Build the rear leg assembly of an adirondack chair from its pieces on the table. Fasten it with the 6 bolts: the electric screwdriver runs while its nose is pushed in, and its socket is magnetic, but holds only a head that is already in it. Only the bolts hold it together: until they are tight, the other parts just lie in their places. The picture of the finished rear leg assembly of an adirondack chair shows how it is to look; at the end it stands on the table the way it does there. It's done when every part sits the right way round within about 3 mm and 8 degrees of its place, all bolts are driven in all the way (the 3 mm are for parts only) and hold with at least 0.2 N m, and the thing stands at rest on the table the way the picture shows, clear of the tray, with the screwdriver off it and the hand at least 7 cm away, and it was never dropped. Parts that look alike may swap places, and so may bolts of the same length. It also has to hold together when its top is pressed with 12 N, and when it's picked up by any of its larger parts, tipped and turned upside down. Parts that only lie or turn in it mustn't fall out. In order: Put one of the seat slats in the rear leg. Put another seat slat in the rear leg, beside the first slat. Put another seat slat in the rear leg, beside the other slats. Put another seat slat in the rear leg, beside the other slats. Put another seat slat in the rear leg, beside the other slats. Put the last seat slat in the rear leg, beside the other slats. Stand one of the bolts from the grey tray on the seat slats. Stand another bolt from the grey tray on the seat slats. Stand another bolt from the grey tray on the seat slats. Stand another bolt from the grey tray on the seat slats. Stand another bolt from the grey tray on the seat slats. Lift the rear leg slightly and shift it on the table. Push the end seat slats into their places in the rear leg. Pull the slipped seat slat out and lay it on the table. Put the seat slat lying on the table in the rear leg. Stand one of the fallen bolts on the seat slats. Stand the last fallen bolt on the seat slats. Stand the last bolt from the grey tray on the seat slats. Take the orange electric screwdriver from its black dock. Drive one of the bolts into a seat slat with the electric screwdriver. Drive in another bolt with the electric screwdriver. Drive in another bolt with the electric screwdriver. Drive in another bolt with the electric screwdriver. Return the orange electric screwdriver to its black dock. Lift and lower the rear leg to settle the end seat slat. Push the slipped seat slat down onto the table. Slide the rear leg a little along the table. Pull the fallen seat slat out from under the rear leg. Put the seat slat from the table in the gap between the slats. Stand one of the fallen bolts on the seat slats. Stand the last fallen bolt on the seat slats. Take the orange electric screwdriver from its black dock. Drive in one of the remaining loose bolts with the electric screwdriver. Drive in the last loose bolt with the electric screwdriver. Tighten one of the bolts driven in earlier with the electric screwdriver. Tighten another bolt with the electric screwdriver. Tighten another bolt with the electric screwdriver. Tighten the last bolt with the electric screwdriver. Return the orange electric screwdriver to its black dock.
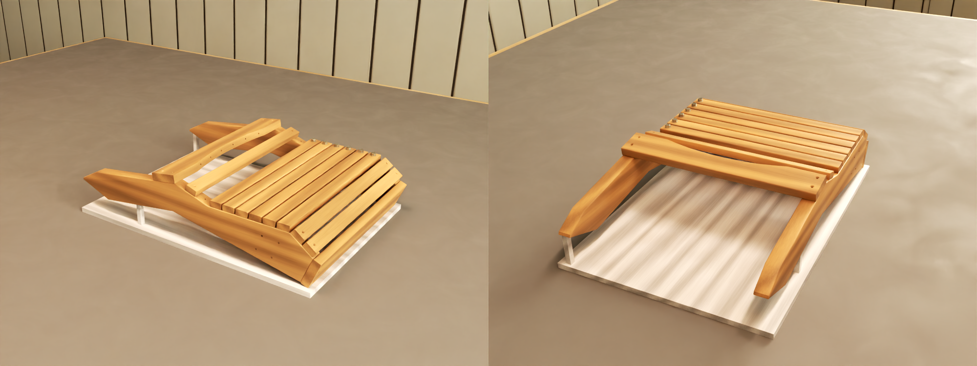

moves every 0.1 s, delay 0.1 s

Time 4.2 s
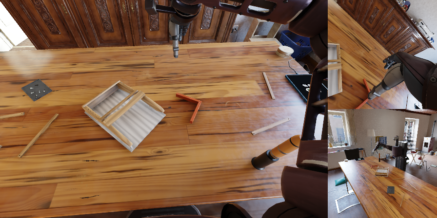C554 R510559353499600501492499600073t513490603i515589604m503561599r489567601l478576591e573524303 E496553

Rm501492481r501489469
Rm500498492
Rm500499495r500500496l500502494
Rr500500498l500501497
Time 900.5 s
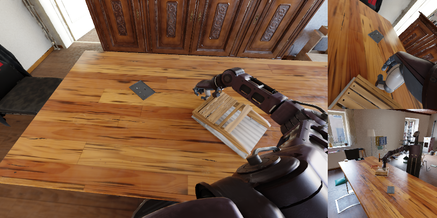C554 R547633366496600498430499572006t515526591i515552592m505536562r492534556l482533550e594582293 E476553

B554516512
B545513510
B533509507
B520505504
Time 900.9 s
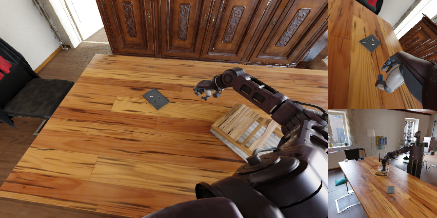C554 R547633365497600497430500572006t515526591i515552592m505536562r492534556l482533550e595581292 E476553

hold
hold
hold
hold
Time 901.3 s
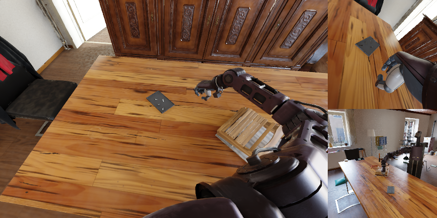C554 R548633365496600498430499572006t515526591i515552592m505536562r492534556l482533550e594581292 E476553

hold
hold
hold
hold
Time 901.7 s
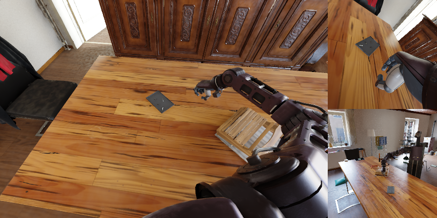C554 R547633366496600498430499572006t515526591i515552592m505536562r492534556l482533550e594582293 E476553

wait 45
R498500500
R497500500500501500500
R491502503500503501500
R484504506499506501500
R475507510499509502500
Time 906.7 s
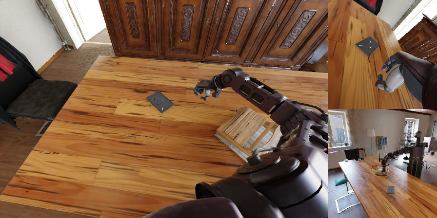C554 R546633366496600498431499573006t515526591i515552592m505536562r492534556l482533550e593582294 E476553

R467509514498512503500
R460511517498514503500
R457512518498515503500
R456513517499515503500
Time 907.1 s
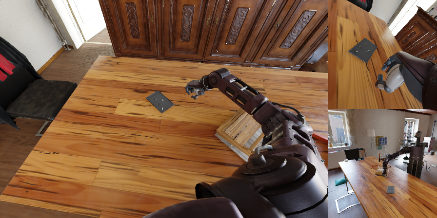C554 R534636371492600496443499582006t515526591i515552592m505536562r492534556l482533550e584590298 E476553

R457513517499516504500
R457512517499516504500
R457512516499516504500
R457512516500515503500
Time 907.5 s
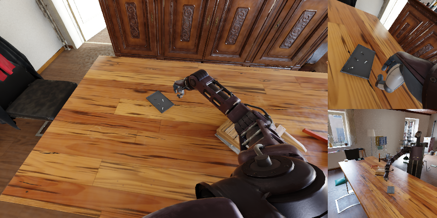C554 R518642378486599495461499592006t515526591i515552592m505536562r492534556l482533550e569598304 E476553

R457513515500515503500
R462514514500513503500
R469517511500511503500
R482519507500508502500
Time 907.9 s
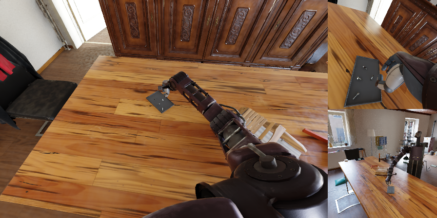C554 R501647384480598497480499598006t515526591i515552592m505536562r492534556l482533550e551602308 E476553

R491521503
R497519500501502500500
R500515499
R500510499
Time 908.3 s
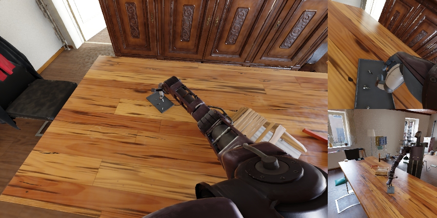C554 R496654387478598498487499599006t515526591i515552592m505536562r492534556l482533550e543603308 E476553

hold
R499501500
hold
hold
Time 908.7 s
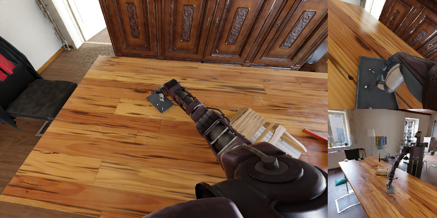C554 R496657387479598499487498599006t515526591i515552592m505536562r492534556l482533550e542603308 E476553

hold
hold
hold
R500499499
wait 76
R498500499
R495501499
R491503499500501500500
R488504498
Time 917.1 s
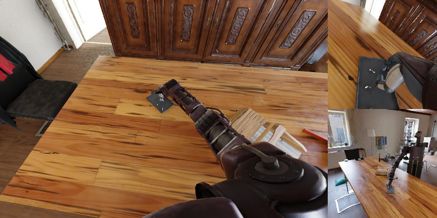C554 R495658387479598499487498599006t515526591i515552592m505536562r492534556l482533550e541603308 E476553

R487506498
R488506499
R491506499
R495505499500501500500
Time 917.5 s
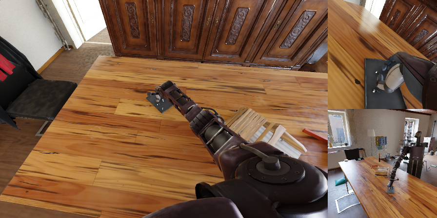C554 R491660387479598499488499599006t515526591i515552592m505536562r492534556l482533550e536603309 E476553

R498503499
R500502500
hold
hold
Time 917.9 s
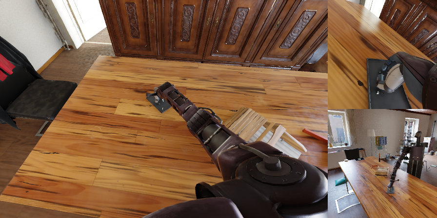C554 R490662387478598499489499599006t515526591i515552592m505536562r492534556l482533550e534603309 E476553

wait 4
R500500499
R500501499
hold
R499501499
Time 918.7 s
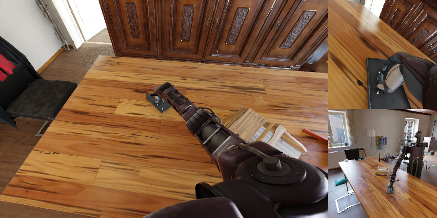C554 R490662387479598499489499599006t515526591i515552592m505536562r492534556l482533550e534603309 E476553

R499501499
hold
R500499499
hold
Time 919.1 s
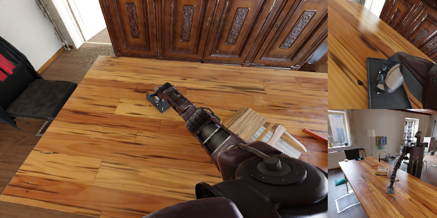C554 R490663387479598499489499599006t515526590i515552592m505536562r492534556l482533550e533603309 E476553

Rt499500500
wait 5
Rt501500500
R499500499t500502500i500498500
R499501499t501502499i501497499r500500499
Rt501505498i501495498m500500498r500500497l500500498
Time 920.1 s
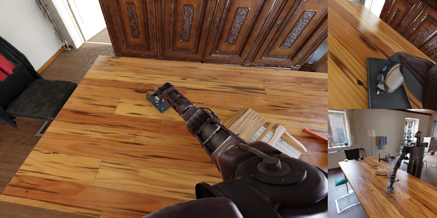C554 R490663387479598499489499599004t514527590i515552592m505536562r492534556l482533550e534603309 E476553

Ri501495498m500500497l501500498
Rt500504499
R500500499m500500497r500500498l501501498
Rt499500502i499501502m500500503r500500502l500500502
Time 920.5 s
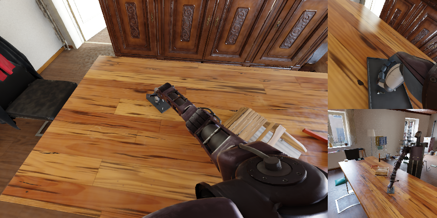C554 R490663387479598499489499599000t515532589i516547590m505536559r492534553l483533548e533603309 E476553

R500500499t500499501i500500501m500500503
R500501499t500501500i500498500m500500501r499500500l499500500
Rt500503499i501496499m500500497r500500497l500500498
Rm500500497r500500497
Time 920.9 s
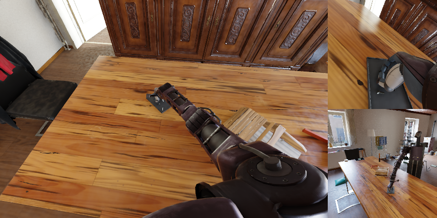C554 R490663387478598499489499599000t515533589i516546590m505536561r492534554l482533549e533603309 E476553

Rt500502500m500500497r500500498l501501498
Rm500500497r500500498l501501498
R499501499
Rm500501498r500501498l500500498
Rl500501499
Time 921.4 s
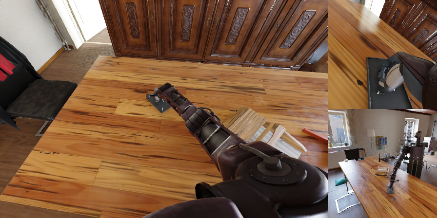C554 R490663387478598499489498599000t515533589i516545590m506536556r492534551l483534546e533603309 E476553

Re494505495
hold
R499500498
R500499498
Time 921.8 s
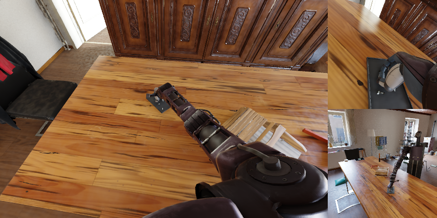C554 R490663387478598499489499599000t515533589i516545590m506537555r492535549l482534545e532604308 E476553

R500496499
R500491499t500501500
R500482500m500500501
R500473499i500498500
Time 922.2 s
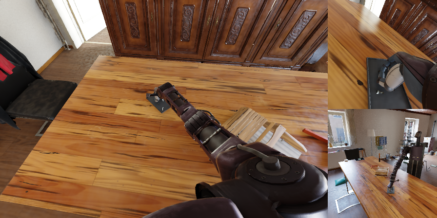C554 R490662387479598499489499599000t515533589i516545591m506537555r492535549l482535545e533604308 E476553

R499466500r500500501
R499463500l500499501
R499461500t500502499m500500501
R499462498
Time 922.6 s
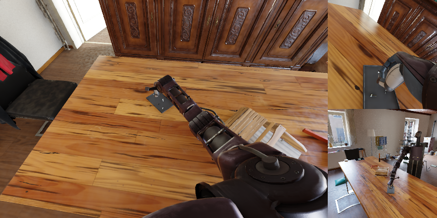C554 R490650387479598499489498599000t515533590i516544591m506537556r492535550l482534545e536604308 E476553

R499465498
R500469498
R500478498
R500488499
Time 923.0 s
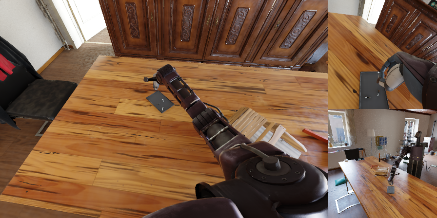C554 R490636387479598499489498599000t515533590i516544591m505537557r492535550l482534546e539602310 E476553

R500496499
Rt501502499
hold
hold
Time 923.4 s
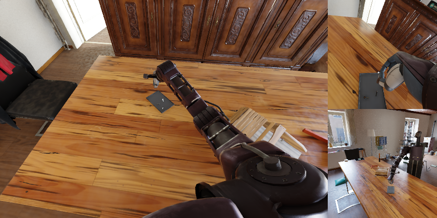C554 R490633387479598499489499599000t515533590i516544591m505537557r492535550l482534546e539601310 E476553

hold
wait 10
Ri500498499
hold
hold
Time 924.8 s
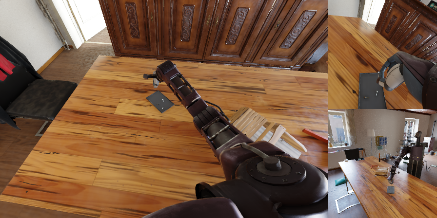C554 R490634387479598499489499599000t515533590i516544591m506537557r492535550l482534546e539601310 E476553

hold
hold
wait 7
B499499499
B497492496
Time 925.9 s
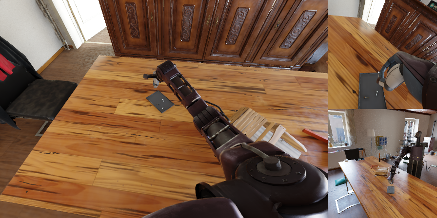C554 R490634387479598499489499599000t515533590i516544591m506537557r492535550l482534546e539601310 E476553

B492480491
B487466486
B482456481
B479448478
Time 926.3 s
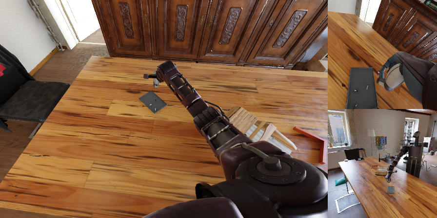C554 R491633387479598499489499599000t515533590i516544591m506537557r492535550l482534546e538601310 E476553

B476443475
B475442475
B476445475
B480451478
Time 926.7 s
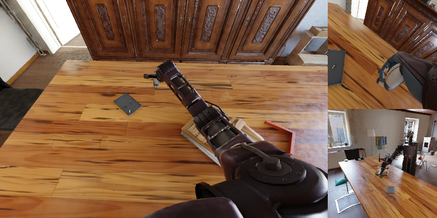C554 R490634387478598499489499599000t515533590i516544591m506537557r492535550l482534546e535601310 E476553

B483458482
B488470487
B493482492
Rt500502500
